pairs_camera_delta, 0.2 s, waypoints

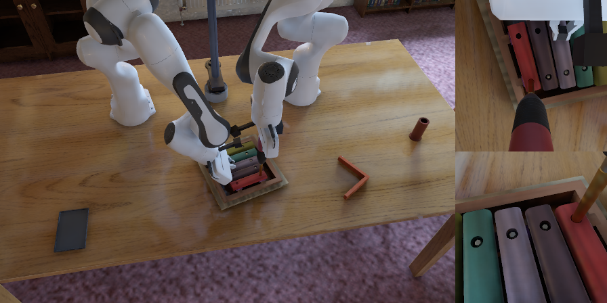R 15 45 1370, 70 36 62, 16 76 -63, 0. L 114 -31 1223, 0 64 77, -17 -76 63, 35. Camera 1137, 0 -64 -77

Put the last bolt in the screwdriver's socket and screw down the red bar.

R: position x=+0 y=+2 z=+2 rotation rx=+0.0 ry=+0.0 rz=+0.1 | L: position x=+0 y=+1 z=+2 rotation rx=-0.1 ry=-0.2 rz=+0.2 grip=-10
